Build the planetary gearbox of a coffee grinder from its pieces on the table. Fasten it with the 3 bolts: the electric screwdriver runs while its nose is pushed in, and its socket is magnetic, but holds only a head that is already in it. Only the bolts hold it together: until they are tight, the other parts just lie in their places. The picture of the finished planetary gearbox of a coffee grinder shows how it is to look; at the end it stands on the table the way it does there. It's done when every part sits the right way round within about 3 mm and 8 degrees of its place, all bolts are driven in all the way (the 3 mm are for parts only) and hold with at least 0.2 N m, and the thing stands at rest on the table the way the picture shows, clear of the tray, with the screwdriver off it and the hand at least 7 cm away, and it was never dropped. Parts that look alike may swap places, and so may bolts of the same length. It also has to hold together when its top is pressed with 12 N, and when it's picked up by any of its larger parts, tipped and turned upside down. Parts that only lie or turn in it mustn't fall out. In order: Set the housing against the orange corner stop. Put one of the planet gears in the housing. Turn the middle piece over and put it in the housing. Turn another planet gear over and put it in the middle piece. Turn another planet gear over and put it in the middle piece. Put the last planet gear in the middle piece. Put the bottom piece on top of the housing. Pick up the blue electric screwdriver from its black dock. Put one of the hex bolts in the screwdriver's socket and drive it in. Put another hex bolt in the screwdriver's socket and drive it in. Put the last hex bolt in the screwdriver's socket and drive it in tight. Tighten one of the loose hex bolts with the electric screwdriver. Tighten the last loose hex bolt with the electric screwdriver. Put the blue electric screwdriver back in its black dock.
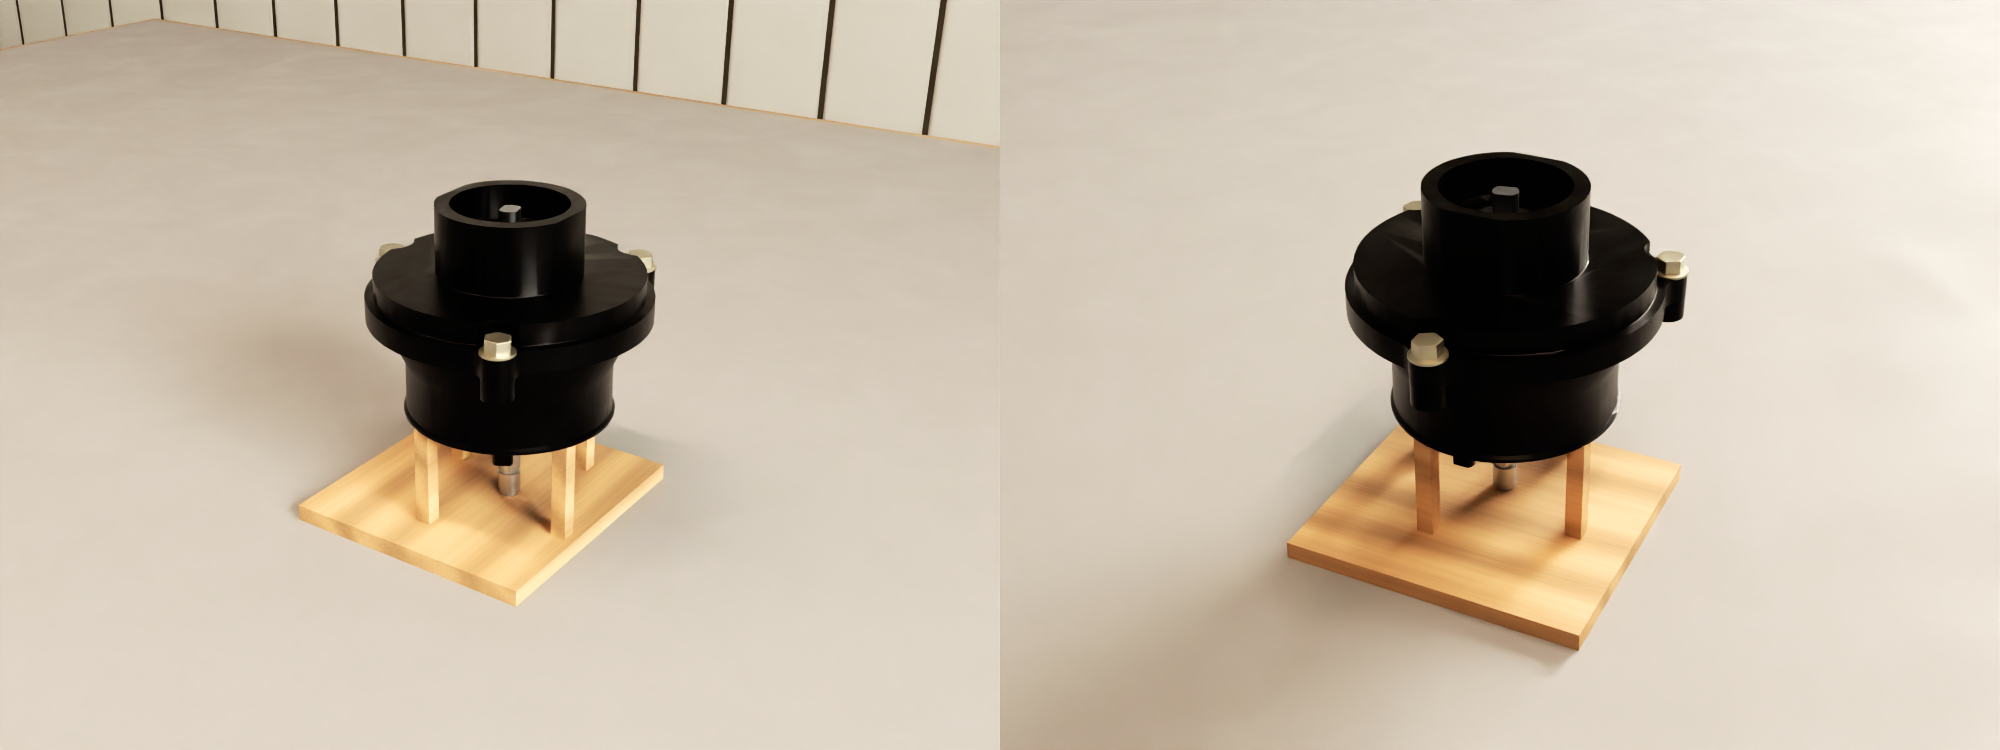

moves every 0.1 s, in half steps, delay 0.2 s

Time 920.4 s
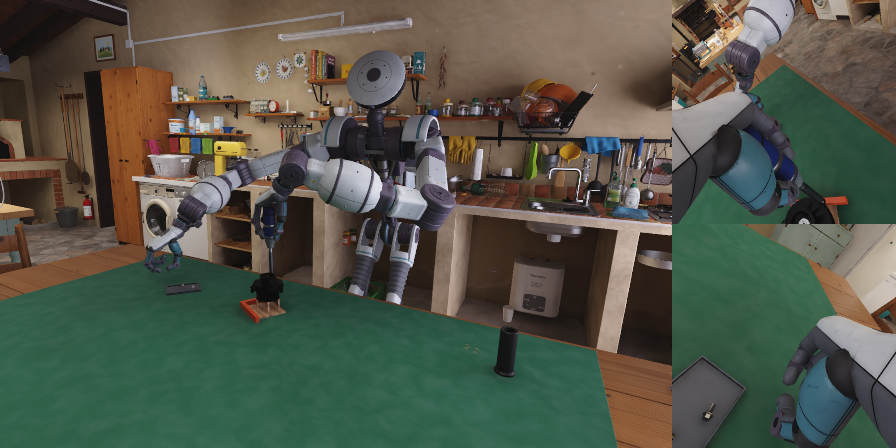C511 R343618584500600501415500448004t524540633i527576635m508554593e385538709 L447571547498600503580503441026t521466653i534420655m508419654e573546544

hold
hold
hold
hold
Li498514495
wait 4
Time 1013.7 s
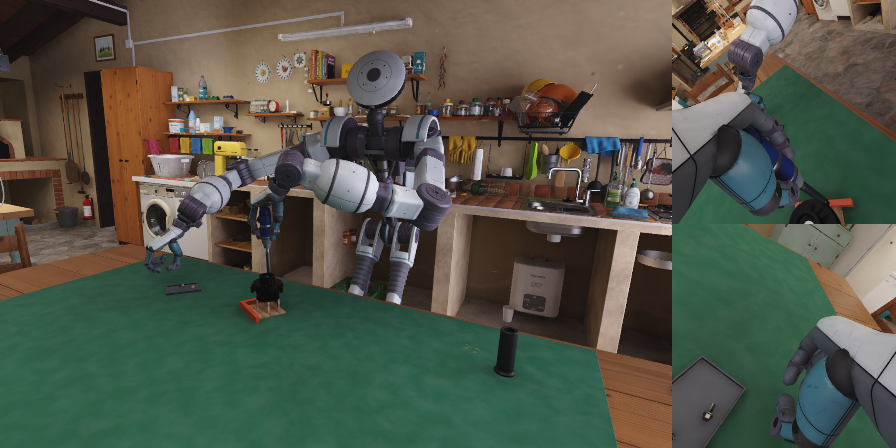C511 R343618584500600501415500448004t524540633i527576635m508554593e385538709 L445571546498600503580504441026t521467653i534420654m508419654e570545545

hold
Lt502473492
hold
hold
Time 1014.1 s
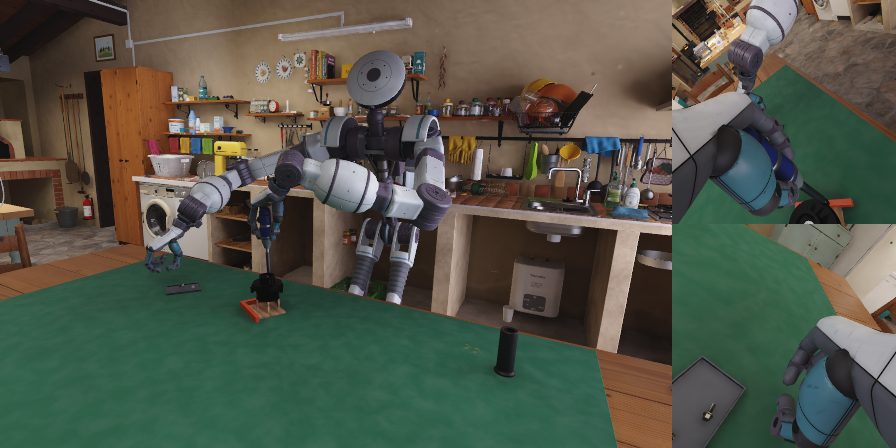C511 R343618584500600501415500448004t524540633i527576635m508554593e385538709 L445571546498600503580504441026t521467653i534421654m508419654e570545545

hold
hold
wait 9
Lt503473492
hold
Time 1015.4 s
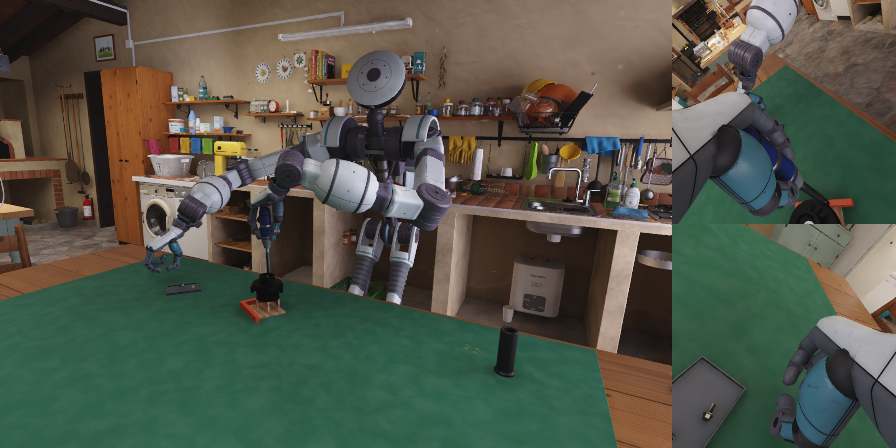C511 R343618584500600501415500448004t524540633i527576635m508554593e385538709 L445571546498600503580504441026t521467653i534421654m508419654e570545545

hold
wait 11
L500498500
L499500498
hold
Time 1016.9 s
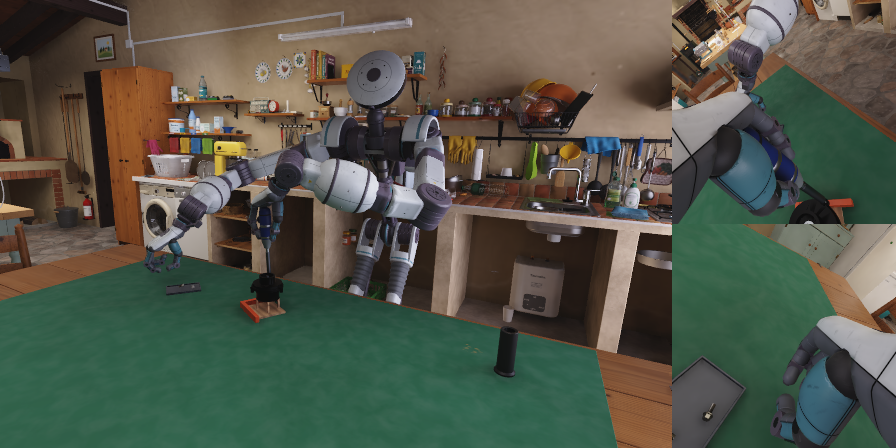C511 R343618584500600501415500448004t524540633i527576635m508554593e385538709 L445571546498600503580504441026t521467653i534420654m508419654e570545545

L497500500
L498502501
L500504500
L500504500
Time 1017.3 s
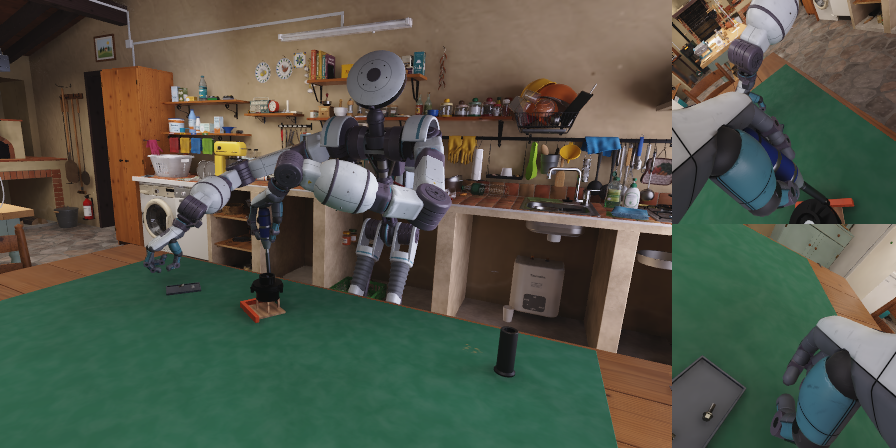C511 R343618584500600501415500448004t524540633i527576635m508554593e385538709 L444571546498600504580504441026t521467653i534420654m508419654e570546545

L500504500
L501504502
L501506502
L500498500
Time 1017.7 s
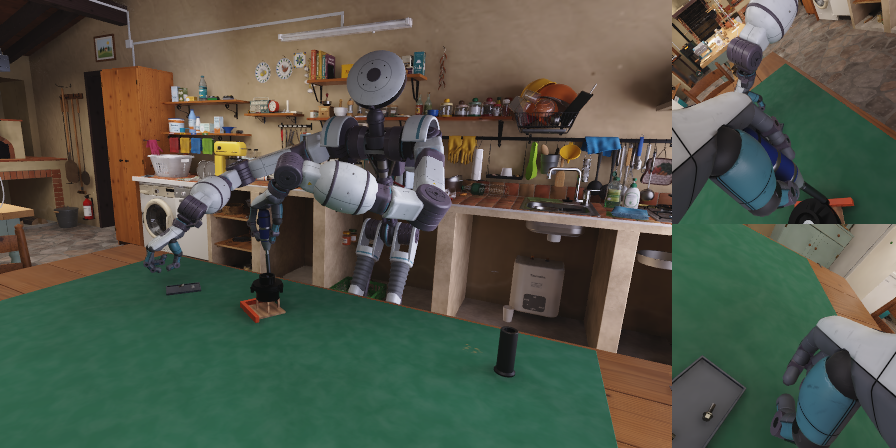C511 R343618584500600500415500448004t524540633i527576635m508554593e385538709 L444572546498600503580504441026t521467653i534420654m508419654e570546545

hold
hold
hold
hold
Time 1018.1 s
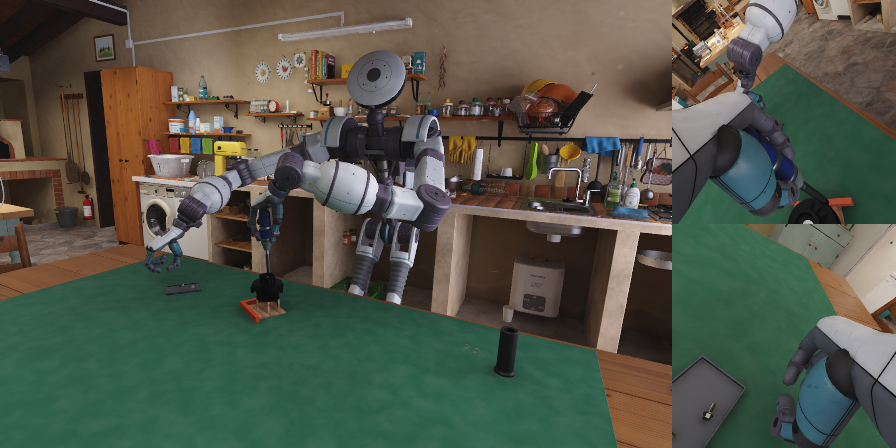C511 R343618584500600501415500448004t524540633i527576635m508554593e385538709 L444572546498600503580504441026t521467653i534420654m508419654e570546545

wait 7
L501498502
L504498502
L505498504
L505498504
L504498502
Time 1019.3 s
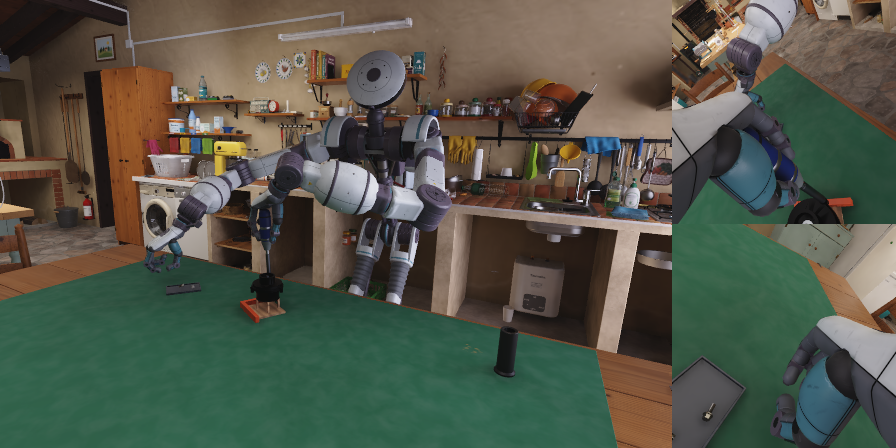C511 R342618584500600501415500448004t524540633i527576635m508554593e384538709 L445572546498600503580504441026t521467653i534420654m508419654e571546545

hold
hold
hold
hold
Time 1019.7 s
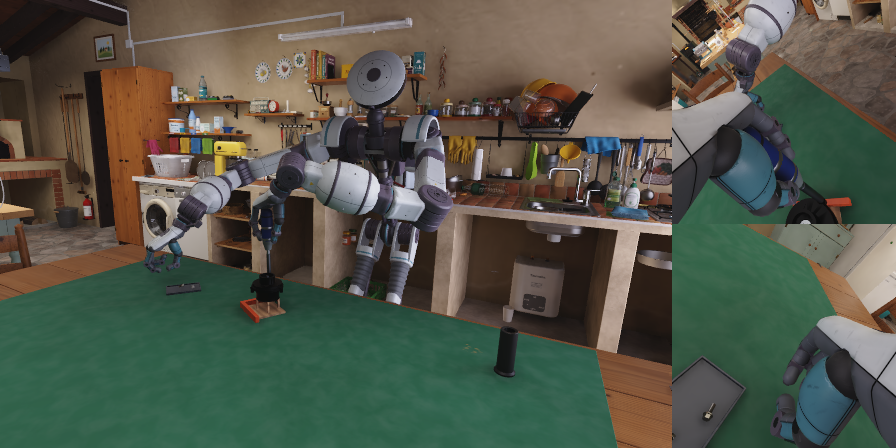C511 R342618584500600501415500448004t524540633i527576635m508554593e384538709 L445572546498600503580504441026t521467653i534420654m508419654e572547545

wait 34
Li497513496
Lt502473492
hold
hold
Lm500514494
hold
hold
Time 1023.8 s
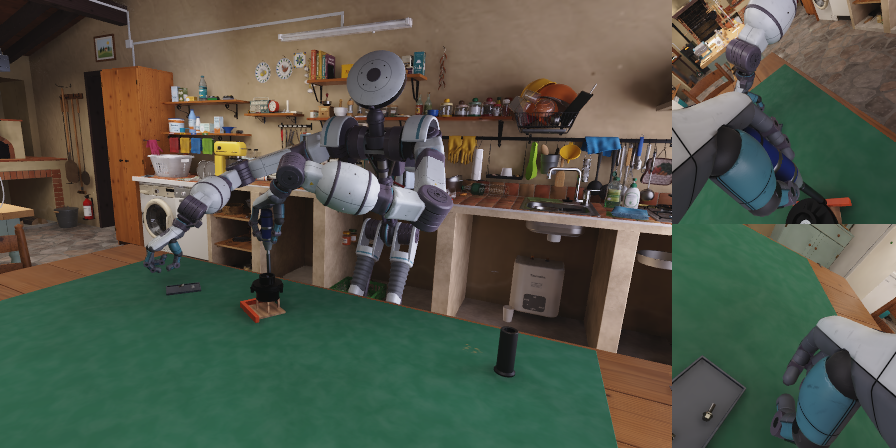C511 R343618584500600501415500448004t524540633i527576635m508554593e385538709 L445572546498600503580504441027t521467653i533420654m508419654e572547545

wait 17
Lt501473492
hold
hold
Lt502473492
hold
hold
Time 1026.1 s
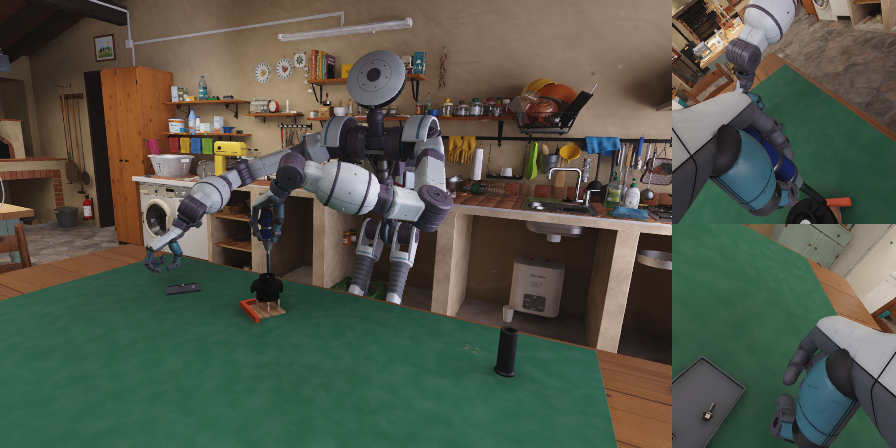C511 R343618584500600501415500448004t524540633i527576635m508554593e385538709 L445572546498600504580504441027t521467653i533420654m508419654e572547545

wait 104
L502500499
L502504499
L501506502
L501506502
L500508500
hold
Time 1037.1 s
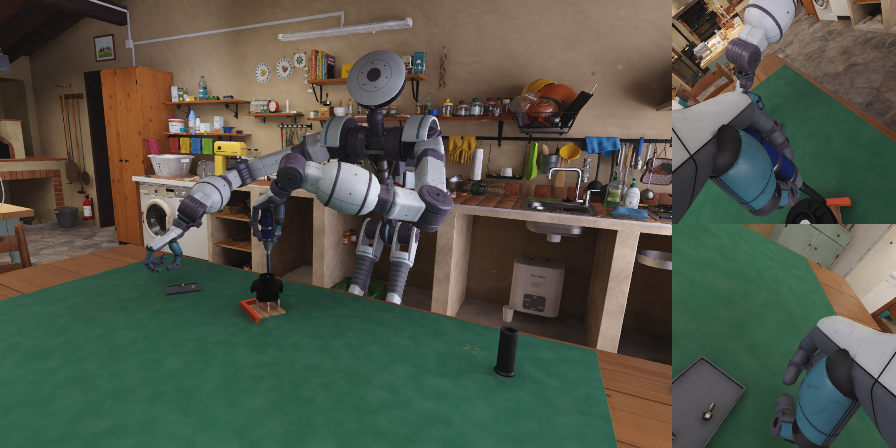C511 R343618584500600500415500448004t524540633i527576635m508554593e385538709 L446572546497600503580504441027t521467653i533420654m508419654e572547545

L500508500
L500508500
hold
hold
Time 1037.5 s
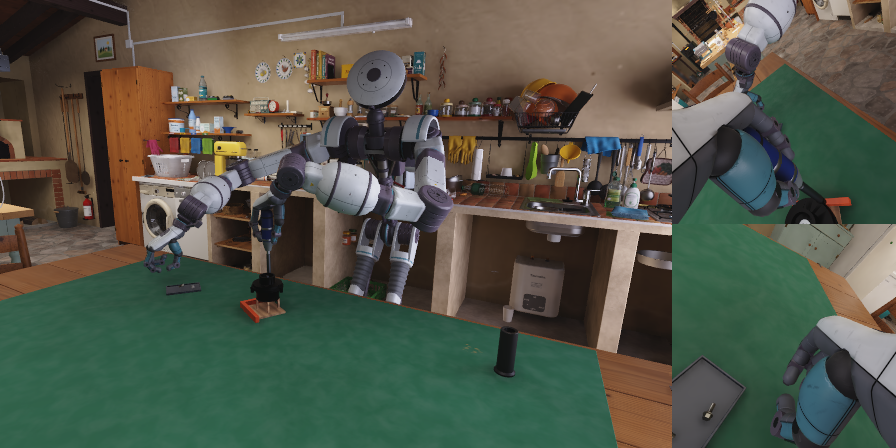C511 R343618584500600501415500448004t524540633i527576635m508554593e385538709 L446573546497600503580504441026t521467653i533420654m508419654e572547545

hold
hold
hold
Lt501473492
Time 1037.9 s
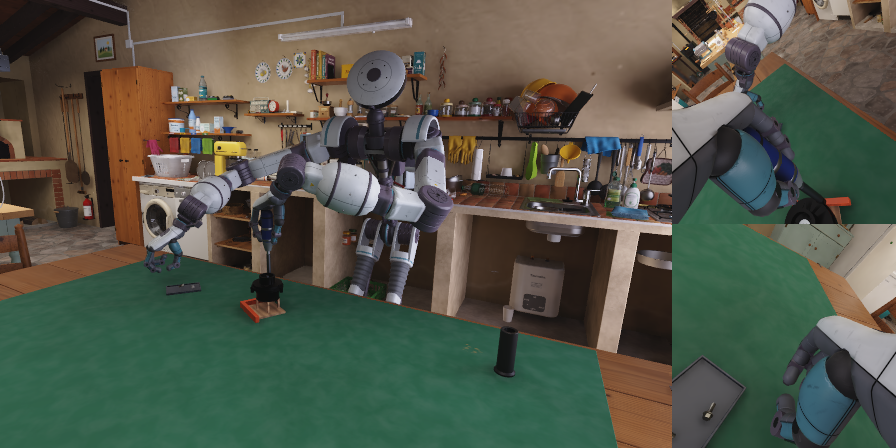C511 R343618584500600500415500448004t524540633i527576635m508554593e385538709 L446573546497600503580504441026t521467653i533420654m508419654e572547545

hold
hold
hold
hold
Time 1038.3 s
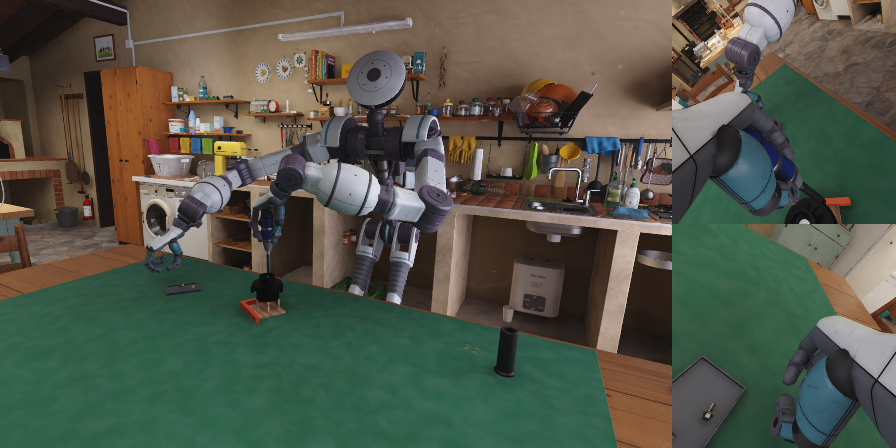C511 R343618584500600500415500448004t524540633i527576635m508554593e385538709 L446573546497600503580504441026t521467653i533420654m508419654e572547545

hold
hold
hold
hold
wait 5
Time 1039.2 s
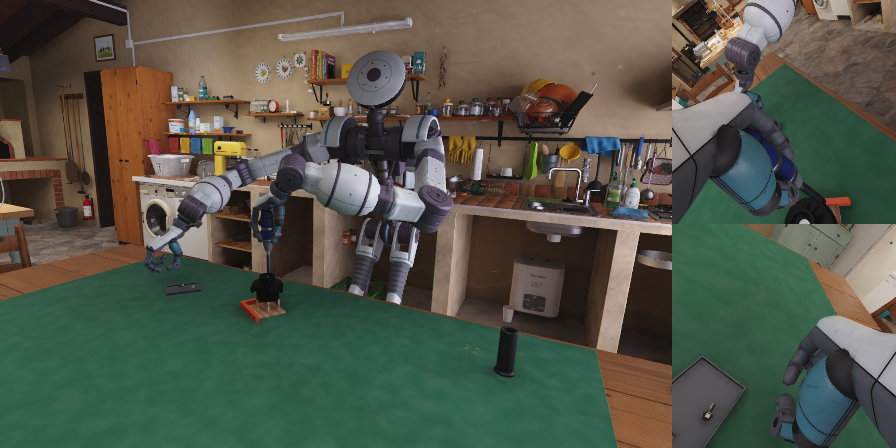C511 R343618584500600500415500448004t524540633i527576635m508554593e385538709 L446573546497600503580504441026t520467653i533420654m508419654e572547545

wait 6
L500502500500496500500
L500500500500492500500
L500498500500490500500
L500498500500492500500
L498496501500502500500
L498494501500510500500
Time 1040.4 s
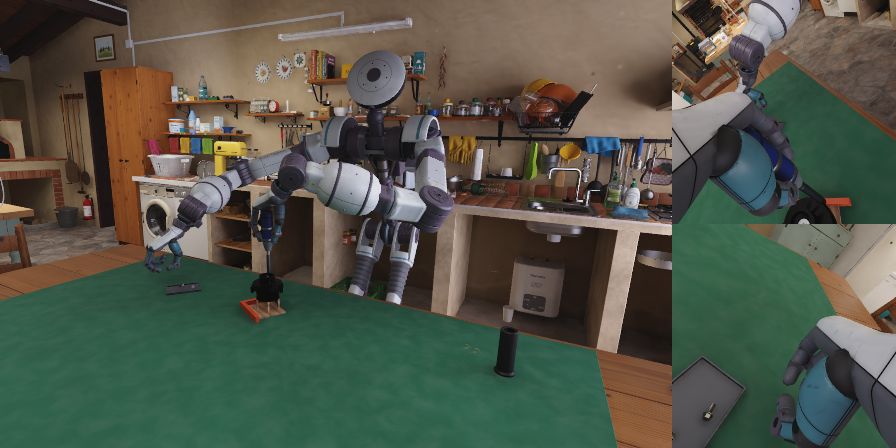C511 R343618584500600500415500448004t524540633i527576635m508554593e384538709 L446573546497600503583504444027t520467653i533421654m508419654e573547545

L498494501500504500500
L502492499501492502500
L502492499501498502500
L500490500500508500500
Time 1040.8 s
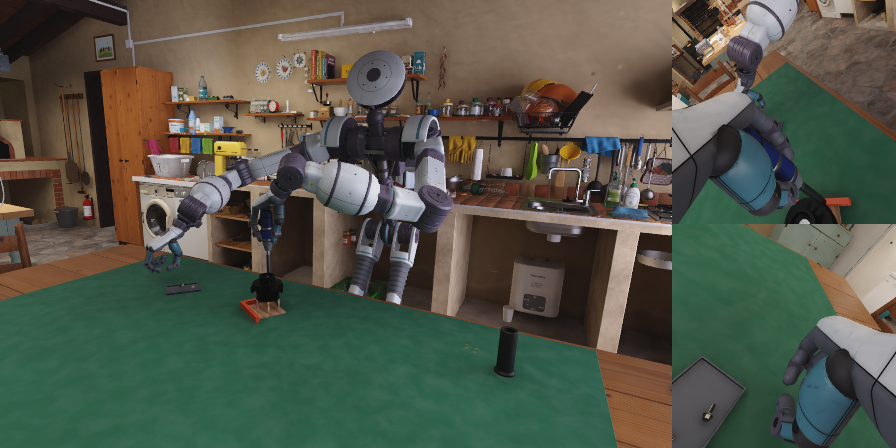C511 R342618584500600501415500448004t524540633i527576635m508554593e384538709 L445573546498600503582504443027t520467653i533421654m508419654e572547545

L498490501500502500500t502472491
L498492501500492500500
L502492499500494500500
L502490499500502500500
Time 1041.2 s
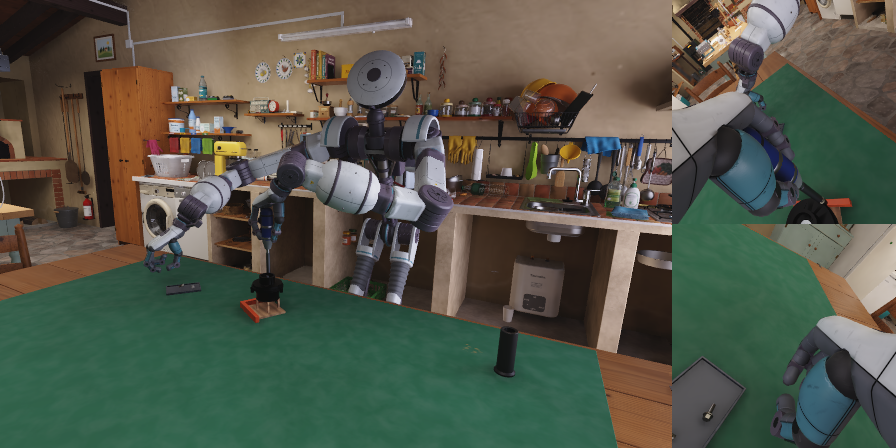C511 R343618584500600500415500448004t524540633i527576635m508554593e385538709 L445571546498600504582504443027t520467653i533421654m508419654e572547545

L502492499
hold
hold
hold
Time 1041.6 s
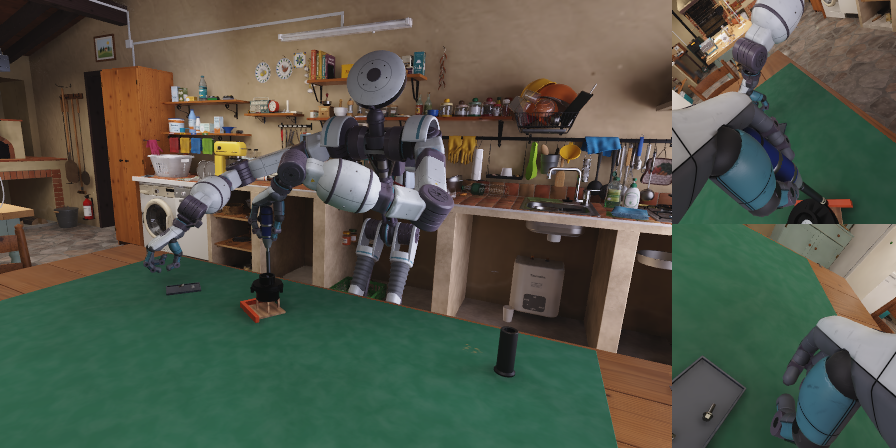C511 R343618584500600500415500448004t524540633i527576635m508554593e385538709 L445570546497600504583504444027t520467653i533421654m508419654e572546545

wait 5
L501494502t503472492
L501486502
L500476500
L500468500
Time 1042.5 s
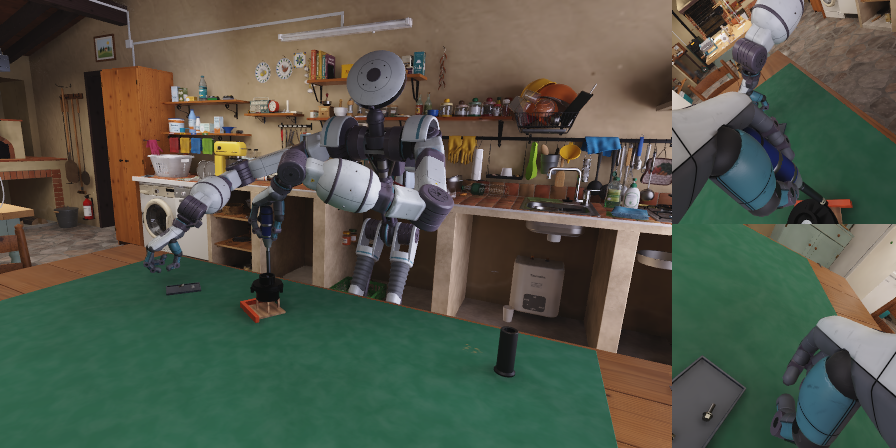C511 R342618584500600501415500448004t524540633i527576635m508554593e384538709 L445569546498600504583504444027t520467653i533421654m508419654e572546545

L500466500t502472491e497478492
L498468501
L500474500
L501486502
